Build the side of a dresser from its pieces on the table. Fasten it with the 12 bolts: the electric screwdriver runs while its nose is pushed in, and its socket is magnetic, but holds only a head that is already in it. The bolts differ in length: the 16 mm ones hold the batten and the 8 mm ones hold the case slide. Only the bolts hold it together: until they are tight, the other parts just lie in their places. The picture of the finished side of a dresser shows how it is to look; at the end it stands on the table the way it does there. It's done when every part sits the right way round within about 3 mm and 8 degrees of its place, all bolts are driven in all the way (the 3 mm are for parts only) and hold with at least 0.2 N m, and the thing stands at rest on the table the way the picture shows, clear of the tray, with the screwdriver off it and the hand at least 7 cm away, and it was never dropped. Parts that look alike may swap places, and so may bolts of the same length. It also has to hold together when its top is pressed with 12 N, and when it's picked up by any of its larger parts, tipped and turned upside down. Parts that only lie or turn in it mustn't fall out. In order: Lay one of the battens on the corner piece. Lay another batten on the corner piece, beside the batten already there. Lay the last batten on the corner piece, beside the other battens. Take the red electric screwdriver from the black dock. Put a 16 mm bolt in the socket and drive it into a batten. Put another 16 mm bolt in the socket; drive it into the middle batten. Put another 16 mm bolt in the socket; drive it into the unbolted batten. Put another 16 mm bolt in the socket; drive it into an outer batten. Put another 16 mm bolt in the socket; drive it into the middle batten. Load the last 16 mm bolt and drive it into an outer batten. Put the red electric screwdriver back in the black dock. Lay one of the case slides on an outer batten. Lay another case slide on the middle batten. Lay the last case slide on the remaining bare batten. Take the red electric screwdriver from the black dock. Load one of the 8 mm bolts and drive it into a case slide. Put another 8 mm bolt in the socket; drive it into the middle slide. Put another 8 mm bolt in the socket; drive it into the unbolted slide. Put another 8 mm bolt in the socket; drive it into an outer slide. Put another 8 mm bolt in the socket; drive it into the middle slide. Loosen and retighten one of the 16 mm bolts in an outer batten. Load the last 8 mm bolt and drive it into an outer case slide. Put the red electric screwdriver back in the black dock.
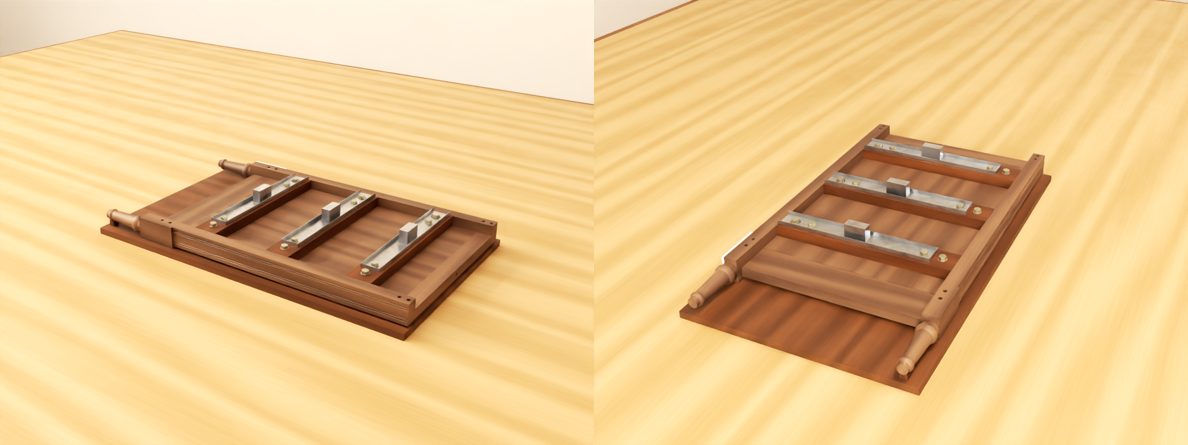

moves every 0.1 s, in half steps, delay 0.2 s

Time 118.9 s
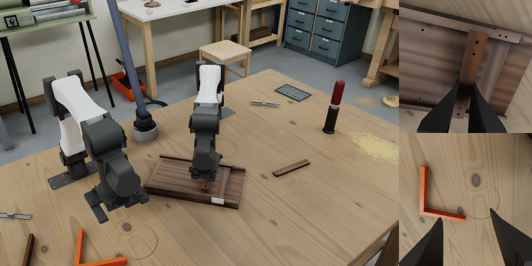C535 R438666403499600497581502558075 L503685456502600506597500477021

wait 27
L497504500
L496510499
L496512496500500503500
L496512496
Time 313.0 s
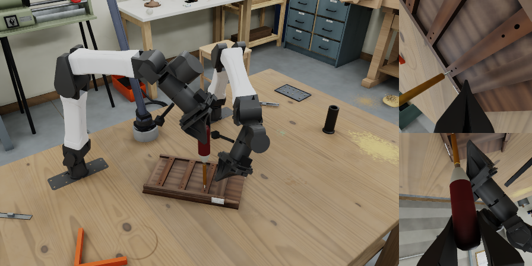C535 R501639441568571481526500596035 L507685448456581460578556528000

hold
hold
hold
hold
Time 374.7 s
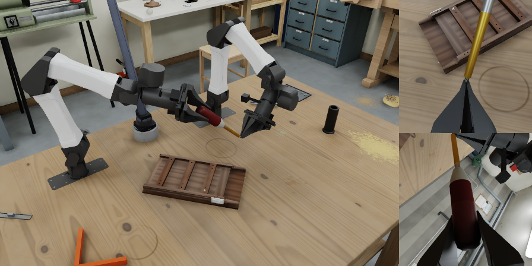C535 R503637471597520487522444580035 L531671487457577454442515580002

L496498499494496500500
L497496500509512508500
L497496500514516511500
L500496500504504504500
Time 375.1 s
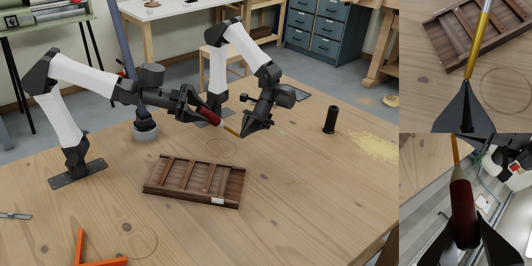C535 R503637471597520487522444580035 L530671487459577451440518578002

L499498499494494497500
hold
hold
hold
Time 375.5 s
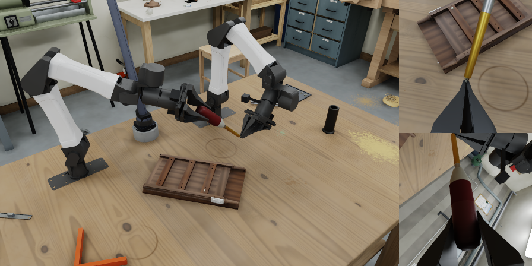C535 R503637471597519487522444580035 L531671487456578454442515580002

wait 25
L500500500
L500500503
L497498500
L494496500
hold
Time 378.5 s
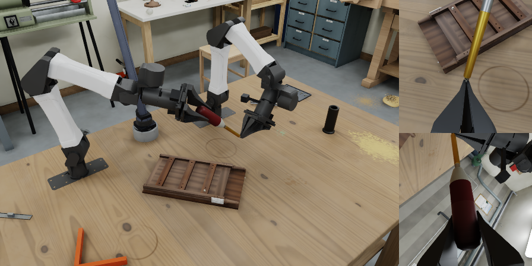C535 R503637471597519487522444580035 L530671487457578454442515580002

L496496499
L499496496
L500496494
L500496497
L499496499496498501500
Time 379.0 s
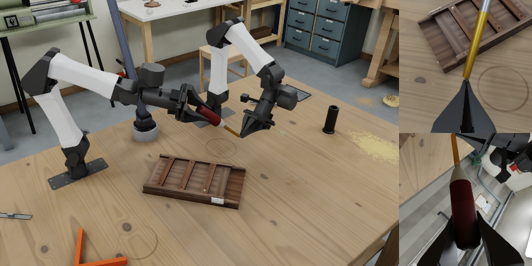C535 R503637471597519487522444580035 L530671487457578454442515580002

L499498499491492497500
L497498497490490499500
L497496497503504506500
L497494500514518511500
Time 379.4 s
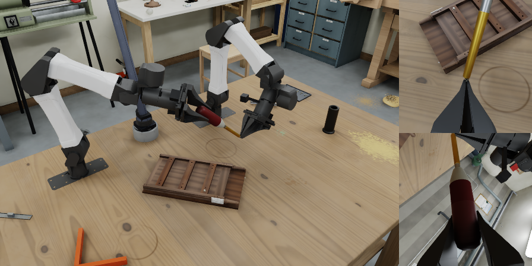C535 R503637471597519487522444580035 L530671487459577452441517579002

L499494501509512508500
L499498501497498500500
L499500499491494497500
L497498500496496499500
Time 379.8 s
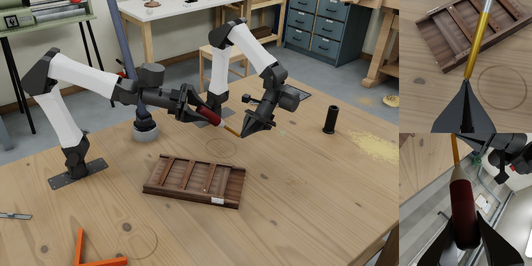C535 R503637471597519487522444580035 L531671487454578457444512582002

hold
L497498500
L497498500
hold
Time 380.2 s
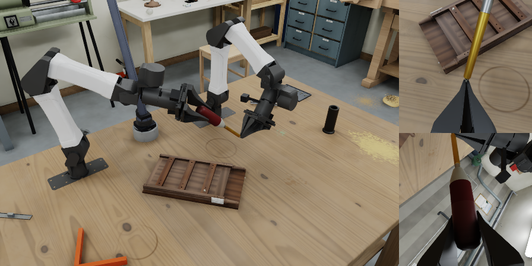C535 R503637471597519487522444580035 L530671487457577453442516580002

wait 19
L497498500494494500500
L497498500487488496500
L496498499484484493500
L497500497484484493500
L497498500494494500500
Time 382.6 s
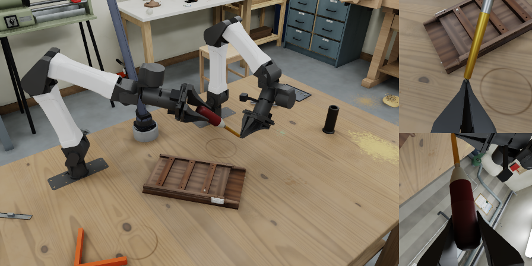C535 R503637471597519487522444580035 L530671487461576448438521576002

L494496503509510508500
L494494503519522512500
L496496501521526515500
L494494500521526515500
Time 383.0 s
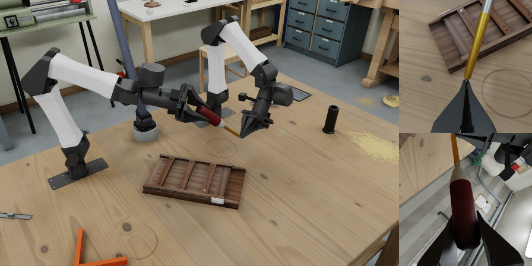C535 R503637471597519487522444580035 L530671487462576447437521575002

L497494500520522514500
L499496501509510506500
L500498500496496499500
L500500500491492494500
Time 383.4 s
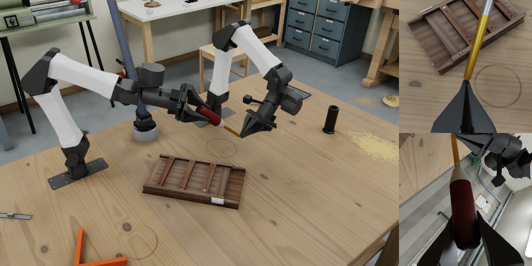C535 R503637471597519487522444580035 L530670487449578465449505586002

L499498499
hold
hold
hold
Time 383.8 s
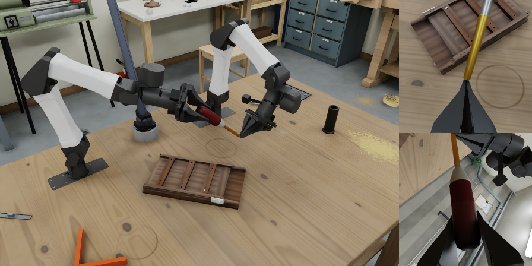C535 R503637471597519487522444580035 L530670487452578460447510584002

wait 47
L497498500500498503509
hold
hold
L500498500
L501496501
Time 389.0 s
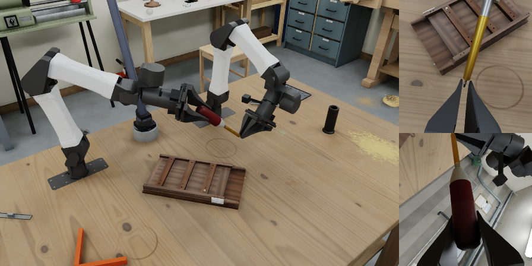C535 R503637471597519487522444580035 L530670487452578460446509584011

L506494503500500500500
R510464498 L511490505499502499500
R510464496498500487500 L519490510497506497500
R508466489494500494500 L518492507493516493503
R508468474485500504500 L514496494490526487500
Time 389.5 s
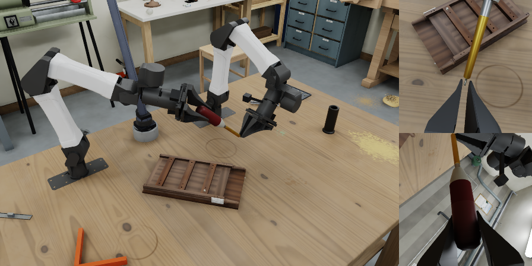C535 R503637471597519487522444580035 L531669487452578460446510584011

R502472458475500517500 L501502476484540482497
R488474441467496532500 L485508458476552476500
R468472430462492542500 L469512445471560475497
R447470432463488547500 L459514438471562475500
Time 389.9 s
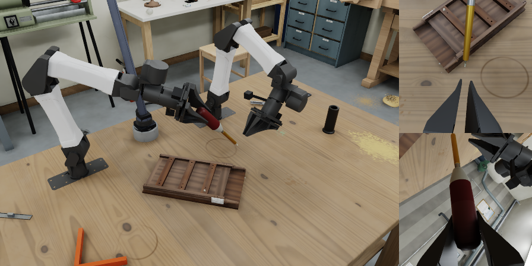C535 R502637467594530485527455585035 L534668486452579462460519590011

R437470439468486544500 L454518436470564474500
R437474447475486537500 L450520434469564475500
R454482458483488526500 L445520433467566476500
R477492466489490511500 L438522432464566476500
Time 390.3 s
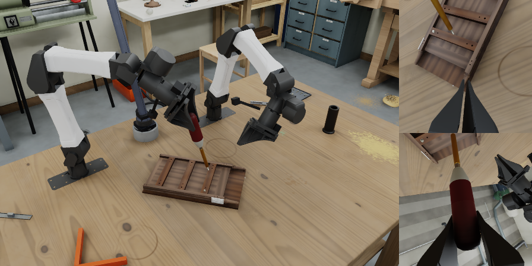C535 R491637454579559481532488594035 L526671475452581467504539592005

R498498473493494502500 L430522435464566476497
R511498480 L424522437466564478500
R515496487 L420522439466564481500
R514494491 L417522442464564482500
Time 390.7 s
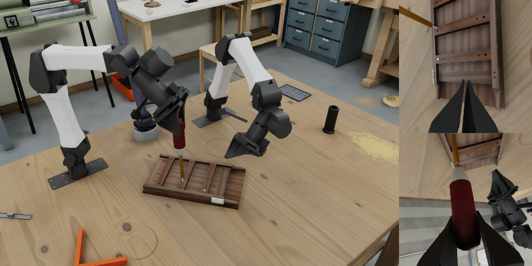C535 R482638447568570480527501596035 L514675463451582470547554570003

L417526448466560484500
L423534453469554486500
R515484496 L437538464477542489500
L459538479484526493500
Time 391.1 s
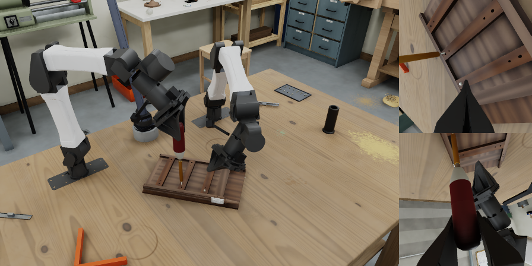C535 R482640446568571481527501596035 L499679452449582472575558532000

L476532490493514496500
L489524497
L497516500499502499500
hold
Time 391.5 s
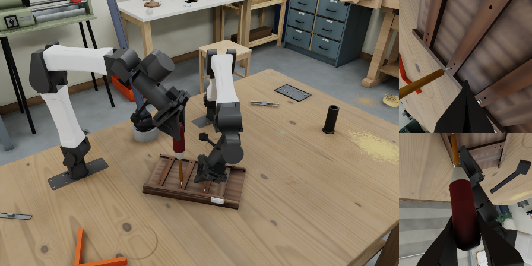C535 R482640446568571481527501596035 L490686447448581474582556509000

L500506500
hold
hold
hold
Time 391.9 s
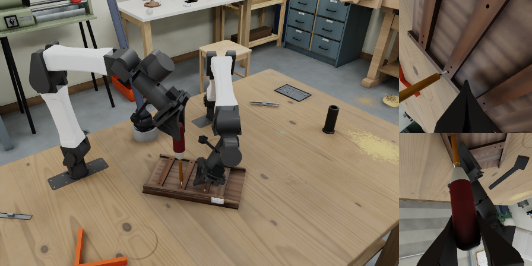C535 R482640446568571481527501596035 L490688447448581474583556508000

hold
hold
hold
hold
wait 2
